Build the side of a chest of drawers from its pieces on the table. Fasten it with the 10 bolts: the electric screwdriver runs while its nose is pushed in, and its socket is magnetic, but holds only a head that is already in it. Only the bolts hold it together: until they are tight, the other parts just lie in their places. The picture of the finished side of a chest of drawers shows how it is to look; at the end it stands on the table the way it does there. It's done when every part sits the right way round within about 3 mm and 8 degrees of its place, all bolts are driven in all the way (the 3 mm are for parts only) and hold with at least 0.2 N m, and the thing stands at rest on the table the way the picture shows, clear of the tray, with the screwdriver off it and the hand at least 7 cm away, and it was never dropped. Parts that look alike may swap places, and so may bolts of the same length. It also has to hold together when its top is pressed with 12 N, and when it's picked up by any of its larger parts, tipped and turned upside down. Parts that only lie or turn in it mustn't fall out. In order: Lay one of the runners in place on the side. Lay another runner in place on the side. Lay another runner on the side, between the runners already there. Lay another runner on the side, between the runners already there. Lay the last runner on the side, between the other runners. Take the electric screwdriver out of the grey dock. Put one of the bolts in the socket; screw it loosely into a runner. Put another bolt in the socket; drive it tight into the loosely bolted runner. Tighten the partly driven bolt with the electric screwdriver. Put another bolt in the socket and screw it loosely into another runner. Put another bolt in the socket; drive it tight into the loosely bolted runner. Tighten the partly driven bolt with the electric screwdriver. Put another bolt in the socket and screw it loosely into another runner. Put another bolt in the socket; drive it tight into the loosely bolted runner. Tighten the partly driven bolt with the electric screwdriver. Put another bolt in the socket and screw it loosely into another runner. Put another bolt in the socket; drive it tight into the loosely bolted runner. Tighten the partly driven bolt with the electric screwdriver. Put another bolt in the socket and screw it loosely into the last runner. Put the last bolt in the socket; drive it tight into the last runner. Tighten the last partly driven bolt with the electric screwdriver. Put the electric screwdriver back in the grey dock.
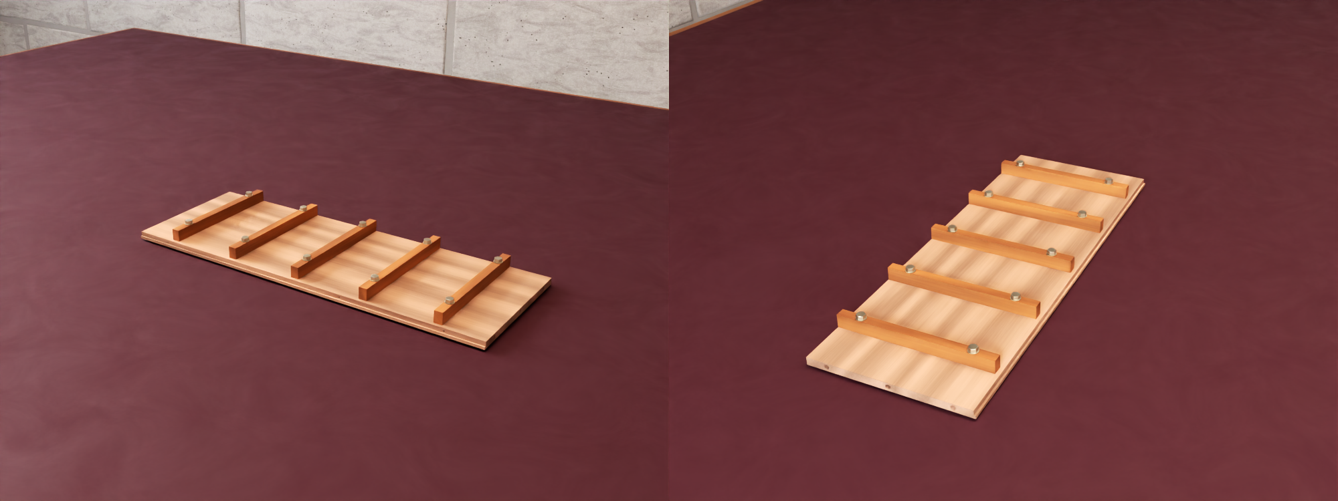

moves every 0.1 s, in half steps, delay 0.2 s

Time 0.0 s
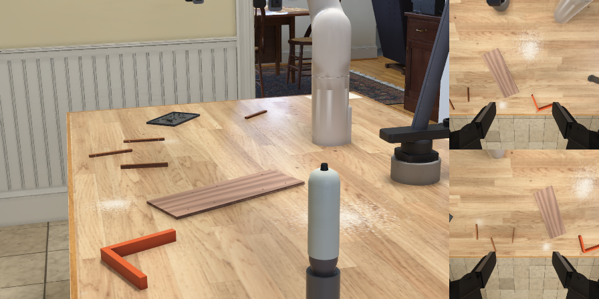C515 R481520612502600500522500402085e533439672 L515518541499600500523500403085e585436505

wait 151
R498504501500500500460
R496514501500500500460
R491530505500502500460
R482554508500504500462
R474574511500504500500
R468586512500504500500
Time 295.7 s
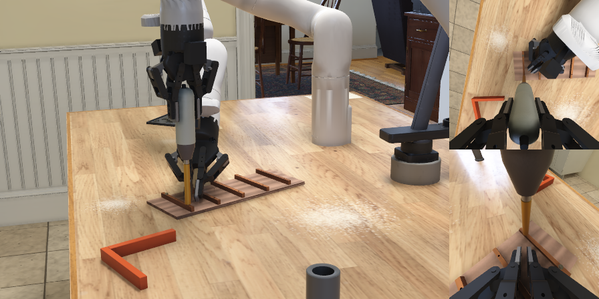C515 R479606559490567426401499513008e466495667 L477563548499600499584501555036e542452514

hold
hold
hold
L504514499
hold
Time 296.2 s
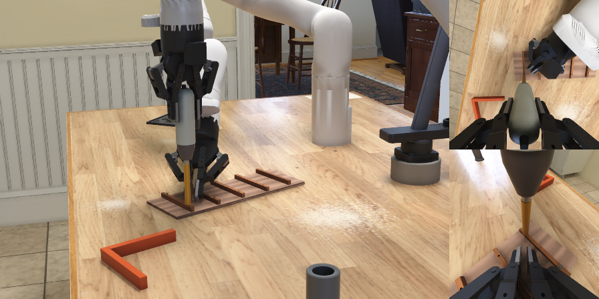C515 R479606559490567426401499513008e466495667 L477563548499600500584501555036e542452514

hold
L504514499
hold
L504516499
hold
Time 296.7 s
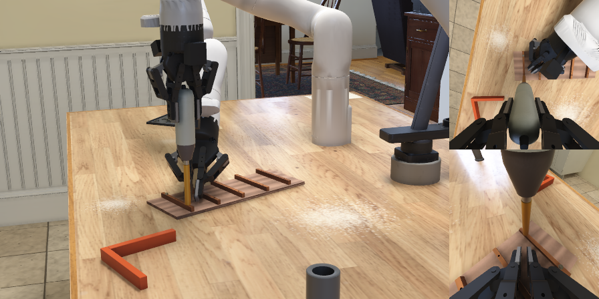C515 R479606559490567426401499513008e466495667 L477563548499600500583501555036e542452514

L504514499
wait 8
Le491506490
hold
hold
hold
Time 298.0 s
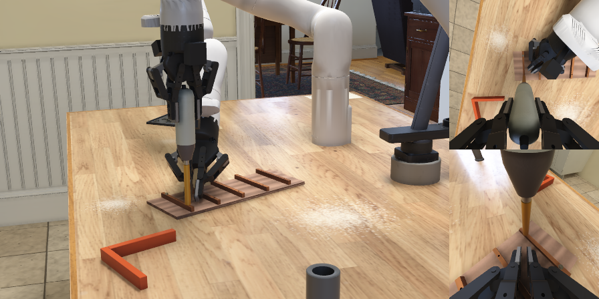C515 R479606559490567426401499513008e466495667 L477563548499600499584501555036e541452514

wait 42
L502508499
L500502500
L500494500
L500488500
L500480500
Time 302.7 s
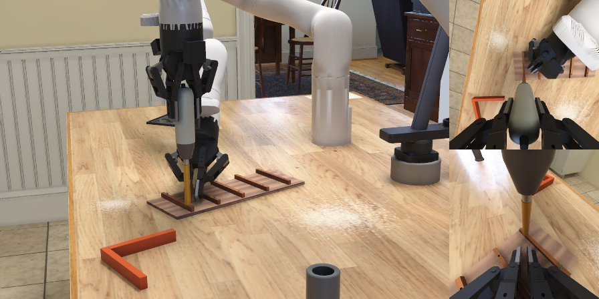C515 R479606559490567426401499513008e466495667 L476563548500600499584500555036e541452513

R501510504 L498470501
R501500504 L499472503
R502486508 L500480500
R503460516 L498484501
R503438528 L498488501
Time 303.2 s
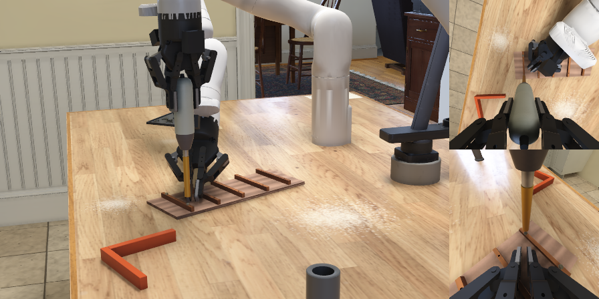C515 R480606559490567426401500513008e467495667 L476558548501600499584500555036e542451513

R503442556504502499500 L500492500
R504458578506504498500
R499476595512508498500
R497492602518512496500
R493500607523516494500
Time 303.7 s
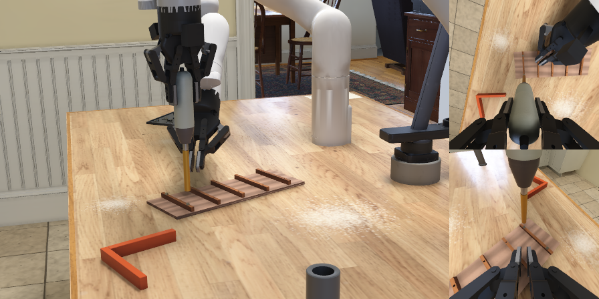C515 R480594571489569428401500515008e477479678 L476555548500600499584500555036e543451513

R492502610525518494500
R490502613525520492500
R492506612525520492500
R490504613525518492500
R492502610524518490500
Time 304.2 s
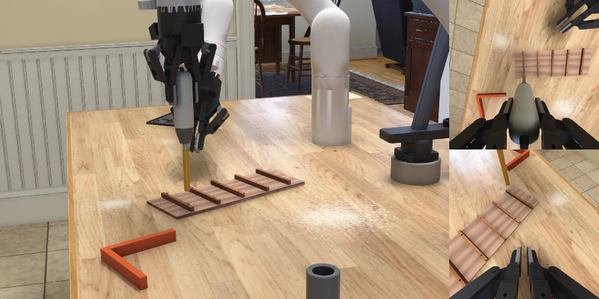C515 R479593600483582445405500530008e496460684 L476556548501600499584500555036e543451513

R488502611524518490500
R492504610525518488500
R492504610525518488500
R493504609523518488500e531480460
R491502608522522489500
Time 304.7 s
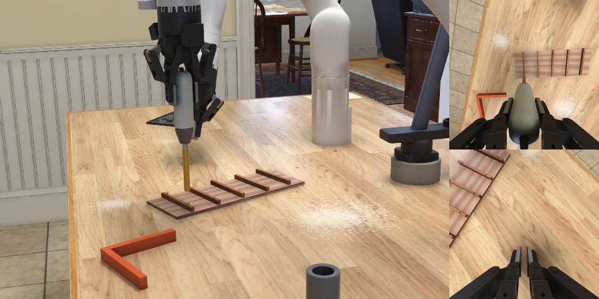C515 R477594630484593467411501546008e512448681 L476556548500600499584500555036e543451513

R492500604519524488500
R491502602513528489500
R493504601510534492500
R492504597507536496500
R493502595507536496500
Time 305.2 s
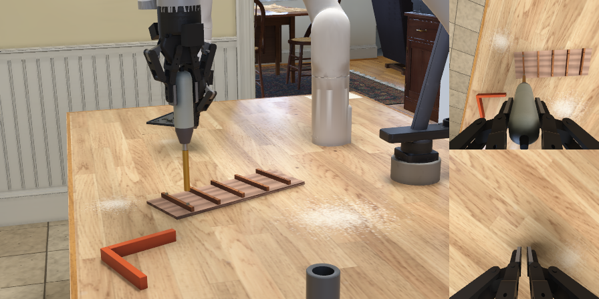C515 R475594655489598484421501561008e518445677 L476555548500600499584500555036e543451513

R493502595505538496500
R493502595504538494500
R492504593504538494500
R492504593503538495500
R495502594503538495500
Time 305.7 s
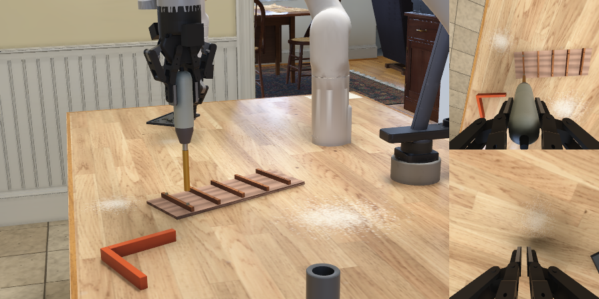C515 R474594681489599493446500584008e518446682 L476555548500600499584500555036e543451513

R495502594503536495500
R494504592503536495500
R493504595503538495500
R493502595500538494500
R495502594500536494500
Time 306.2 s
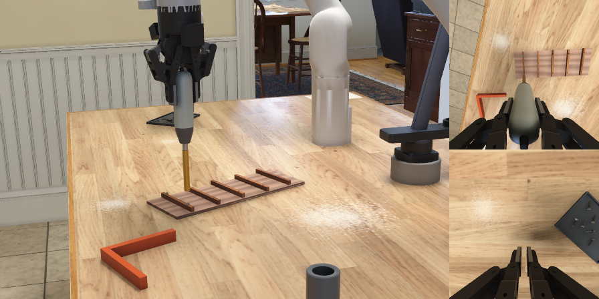C515 R472595706493600498479501598008e513449689 L476555548500600499584500555036e543451513

R494508592501532496500
R492518587501526496500
R496526577501516497500
R496528560500508500500
R497522543
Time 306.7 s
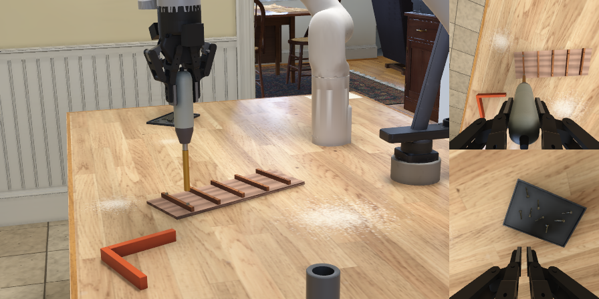C515 R470597733498600500514500599008e506457699 L476555548500600499584500555036e543451513

R497516524
R499508509
hold
hold
hold
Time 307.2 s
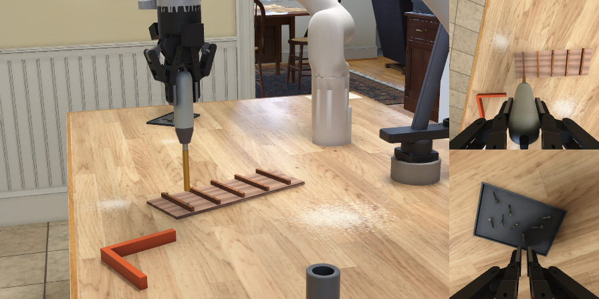C515 R469602743498600500517501598008e503462707 L476555548500600499584500555036e543451513

hold
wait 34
R498500501499500498500
R496502501500500494500
R494504500498498488500
R492508501496498480500
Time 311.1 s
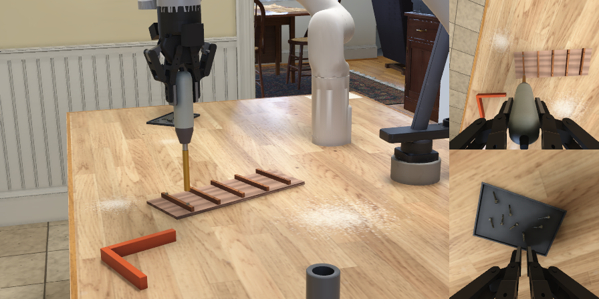C515 R469602743498600500517500598008e503462706 L476555548500600499584500555036e543451513

R488508502496498474500
R487512498497498472500
R489514499497498478500
R496516501498498488500
R499512503
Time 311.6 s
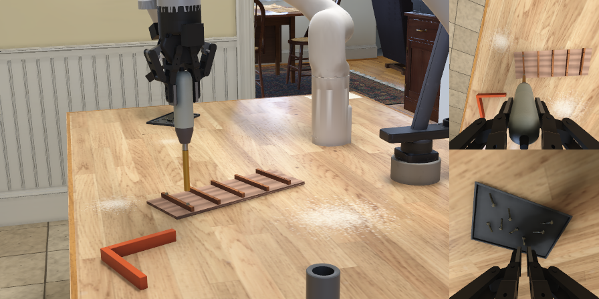C515 R467603744514599497516500599008e491471705 L476555548500600499584500555036e543451513

R500510500499500498500
R497508499
R500508500
hold
R502504499500500500495
